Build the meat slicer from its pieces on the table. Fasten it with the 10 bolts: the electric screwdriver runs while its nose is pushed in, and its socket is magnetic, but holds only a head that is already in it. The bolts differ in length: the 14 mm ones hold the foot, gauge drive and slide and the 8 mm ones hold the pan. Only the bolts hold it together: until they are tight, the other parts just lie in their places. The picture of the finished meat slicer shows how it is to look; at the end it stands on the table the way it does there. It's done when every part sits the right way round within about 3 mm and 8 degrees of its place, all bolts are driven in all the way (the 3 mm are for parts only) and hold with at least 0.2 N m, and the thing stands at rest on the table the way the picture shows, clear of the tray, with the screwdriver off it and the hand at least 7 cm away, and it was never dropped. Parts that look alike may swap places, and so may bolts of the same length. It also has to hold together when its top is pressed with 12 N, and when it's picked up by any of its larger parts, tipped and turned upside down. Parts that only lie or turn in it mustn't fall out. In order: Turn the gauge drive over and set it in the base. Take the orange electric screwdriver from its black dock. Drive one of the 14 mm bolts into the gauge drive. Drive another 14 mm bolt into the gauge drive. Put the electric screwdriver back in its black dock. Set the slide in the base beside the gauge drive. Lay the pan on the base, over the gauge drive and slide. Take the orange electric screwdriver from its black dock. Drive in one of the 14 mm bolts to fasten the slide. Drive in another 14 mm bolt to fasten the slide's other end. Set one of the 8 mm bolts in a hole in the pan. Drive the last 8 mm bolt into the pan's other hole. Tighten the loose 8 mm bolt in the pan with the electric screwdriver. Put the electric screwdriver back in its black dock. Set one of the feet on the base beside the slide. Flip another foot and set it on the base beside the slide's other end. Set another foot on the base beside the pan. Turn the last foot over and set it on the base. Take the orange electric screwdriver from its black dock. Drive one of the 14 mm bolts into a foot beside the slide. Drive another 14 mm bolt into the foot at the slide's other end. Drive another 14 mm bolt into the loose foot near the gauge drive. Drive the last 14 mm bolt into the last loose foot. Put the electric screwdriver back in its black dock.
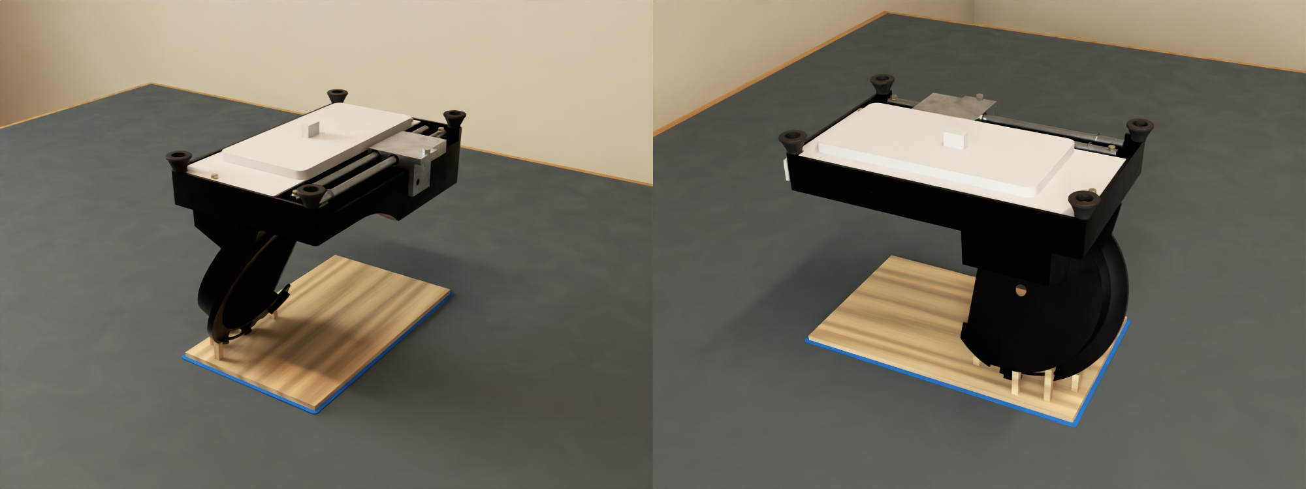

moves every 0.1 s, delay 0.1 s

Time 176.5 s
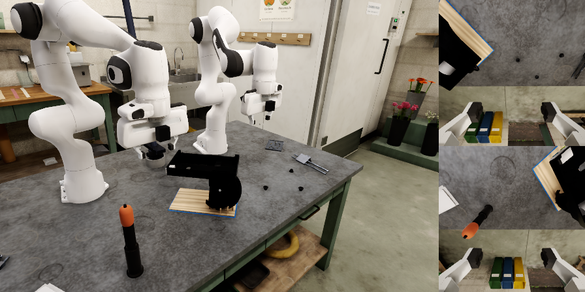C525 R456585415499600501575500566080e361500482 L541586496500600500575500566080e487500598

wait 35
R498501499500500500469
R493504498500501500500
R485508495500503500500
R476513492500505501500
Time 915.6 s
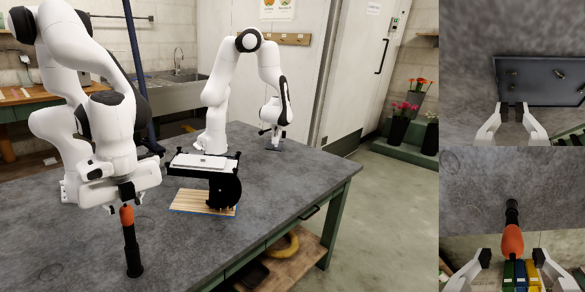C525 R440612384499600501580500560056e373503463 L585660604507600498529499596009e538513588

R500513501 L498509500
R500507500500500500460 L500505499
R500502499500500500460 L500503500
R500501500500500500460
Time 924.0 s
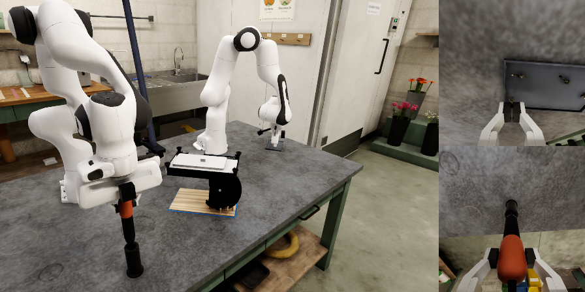C525 R440606384499600501580500560034e369502467 L582656599502600492521507598002e529508588

R508451499500495500500 L485488461486483513500
R517455502500491500500 L484488458485482514500
R526461506500486500500 L483488458484482515500
R535467511500482500500 L483488459484482516500
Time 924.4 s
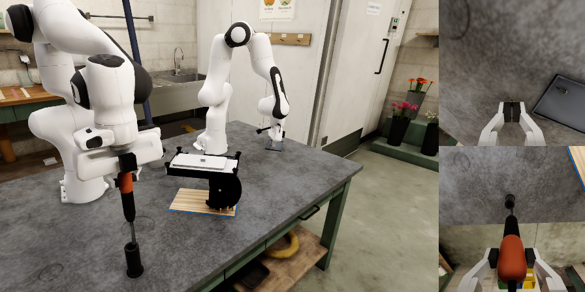C525 R445586385500600501574500567034e367501470 L575651583488596473492526596002e521505591

R540470513500479500500 L484488459485483517500
R540473516500478500500 L485488459486484518500
R538475517500478500500 L485488461486484519500
R539476519499478500500 L484489461486485520500
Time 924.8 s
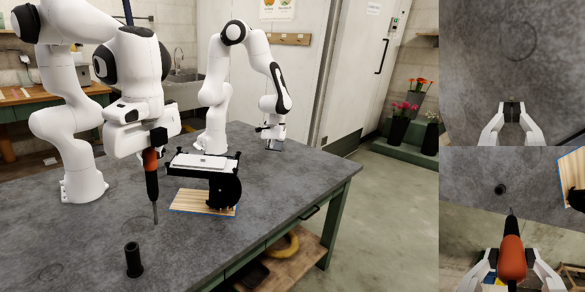C525 R462574390499600501549500587034e373502468 L567646566474583451460537584002e518504591

R541476522499477500500 L483491460486486520500
R542477525500477500500 L484491459487487521500
R542481526500477500500 L485489459487488522500
R540486528500477500500 L485488458488489522500
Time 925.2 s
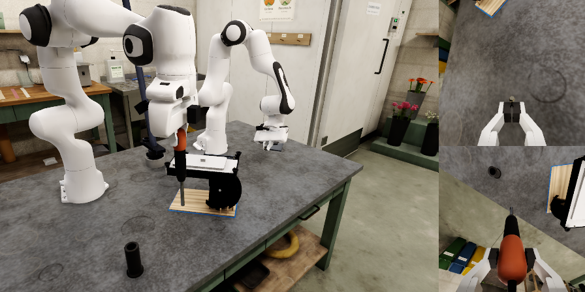C525 R479564399498600500517500599034e381504465 L559643550463564433433532567002e521505588

R538489530500477500500 L485486458488490522500
R537490532500477499500 L484486458488491523500
R537491536500476500500 L484486458488492523500
R536492538500476500500 L484489459489494520500
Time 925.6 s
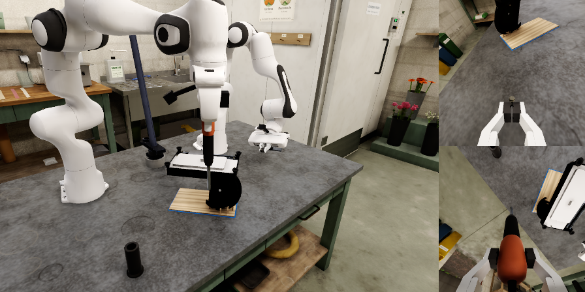C525 R496560411499600499482500598034e389508464 L551637533456540420416514553002e525508583

R536494540500477500500 L485491462491496516500
R534495541500477500500 L488495469494497510500
R532495542500477500500 L490498475497498504500
R530495543500478499500 L493500482
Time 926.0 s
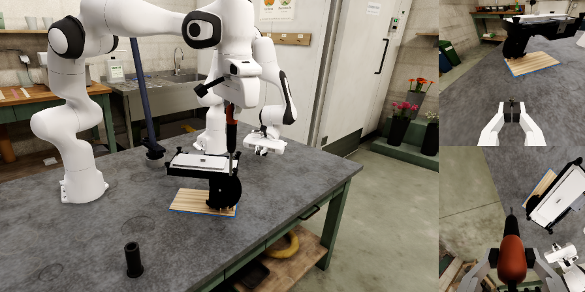C525 R512558427498600499449500586034e399512464 L544634518453523414412501548002e527510578

R528496544500478499500 L496500488
R526499546500477500500 L498500493
R525501548500477500500
R523504549500478500500
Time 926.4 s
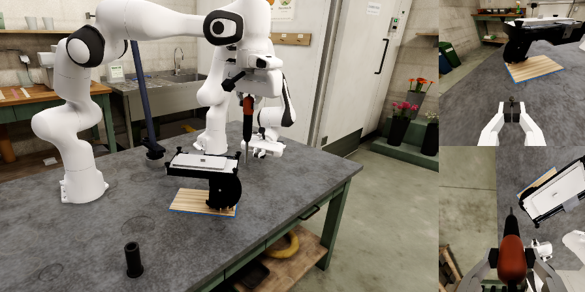C525 R524557446499600499423500564034e408518466 L542634514454522414412501548002e527510577

R521505549500478500500
R518508550500478500500
R515511551500478500500
R513513550500478499500
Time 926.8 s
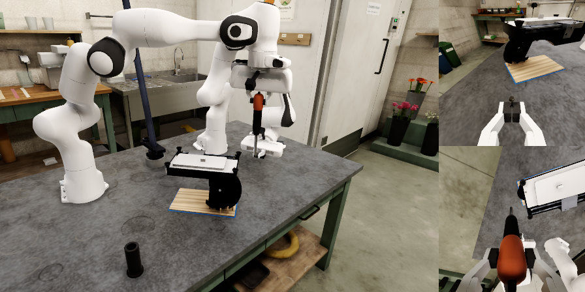C525 R533560466499600498406500535034e416524470 L542634514454523414412501547002e527510577

R513514547500479499500
R510514547500479500500
R505514549500479500500
R502516550500479500500
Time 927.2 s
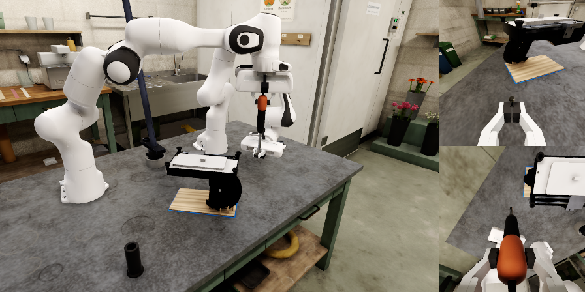C525 R539566486500600498400500503034e421529476 L542634514454523414412501547002e527510577

R501518549500479500500
R501519545500481500500
R501515540500483500500
R501511530500487500500
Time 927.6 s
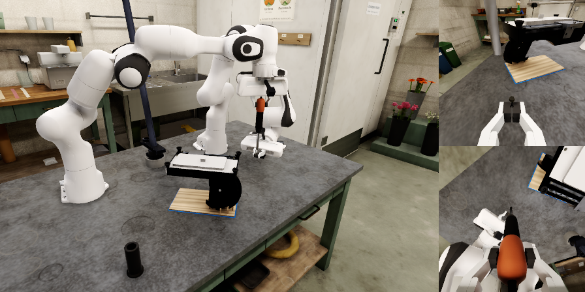C525 R540574506501600498403500474034e424533482 L542634514454522414412501547002e527510577

R501509520500492500500
R501503509500496500500
hold
R500499500
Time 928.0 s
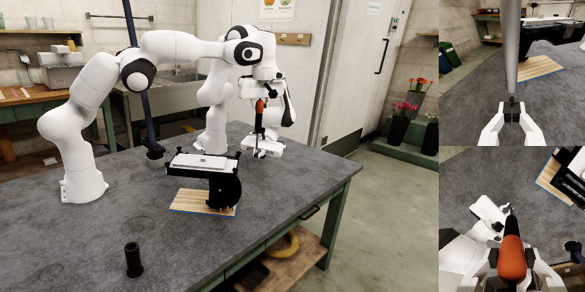C525 R541577513500600498407500463034e426535484 L542634514454522414412501547002e527510577

hold
hold
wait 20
R500501500
R500504499
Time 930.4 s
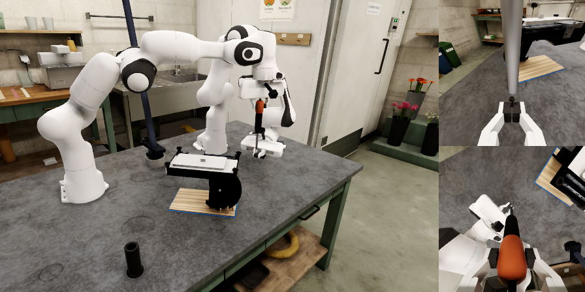C525 R541577513500600498407500463034e426535484 L542634514454522414412501547002e527510577

R500507499
R500509499
R500508500
R500505500 L500499500
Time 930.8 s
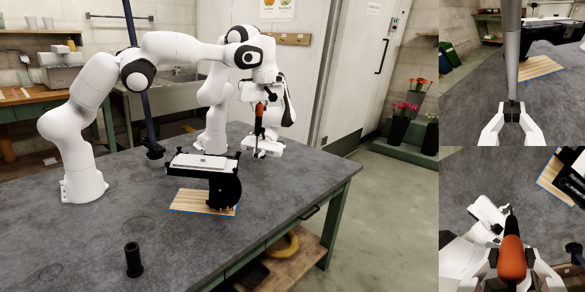C525 R541581513500600498407499463034e425534483 L542634514454522414412501547002e527510577

hold
R500500500
R501500500
R502500500
hold
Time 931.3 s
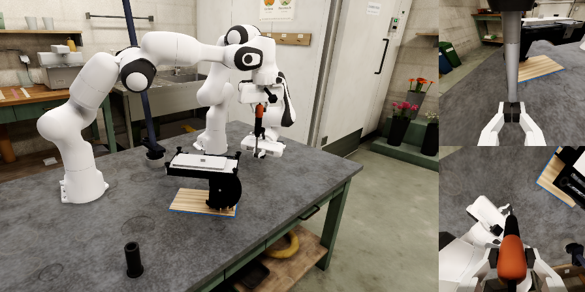C525 R541582513500600498407499463034e426535483 L542634514454523414412501547002e527510577

R500500501
R498500501
hold
R499500499
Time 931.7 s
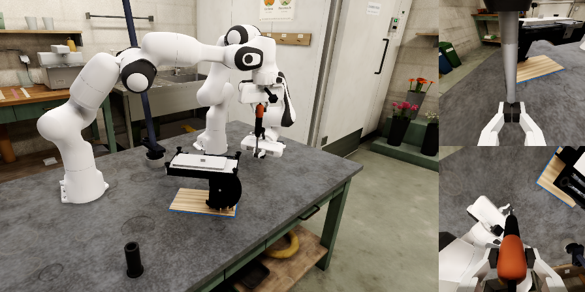C525 R541582513501600497407500463034e425534483 L542634514454523414412501547002e527510577

hold
R501499498
R502499499500500500500
hold
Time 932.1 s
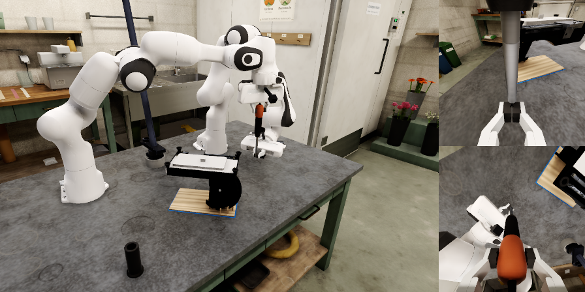C525 R541582513500600498407500463034e426535483 L542633514454523414412501547002e527510577

R500499501
hold
hold
hold
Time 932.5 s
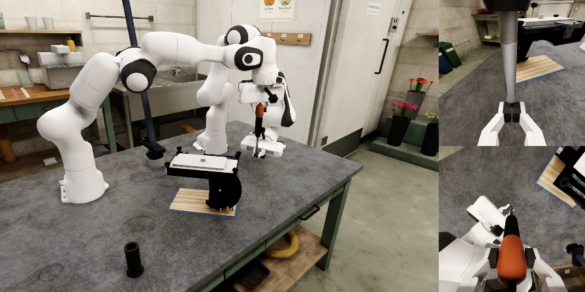C525 R542581513501600498407500463034e426535483 L542633514454522414412501547002e527510577

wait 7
R500498500
R500497500
R499496500
R499496500
hold
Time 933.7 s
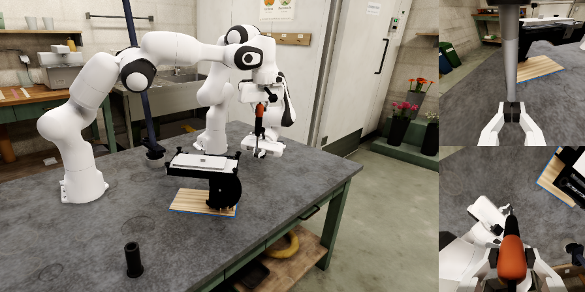C525 R541581513501600498407500463034e425534483 L542633514454522414412501547002e527510577

hold
R499501500
hold
R500501500
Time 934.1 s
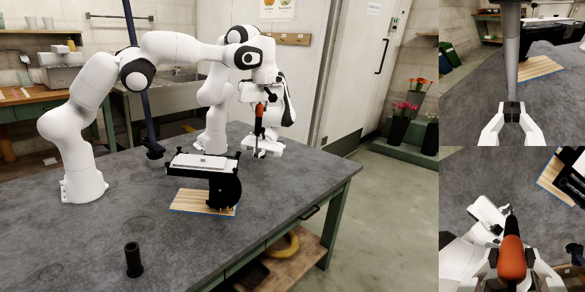C525 R541581513501600498407500463034e425534483 L542633514454522414412501547002e527510577

R500501500
hold
R501500500
hold
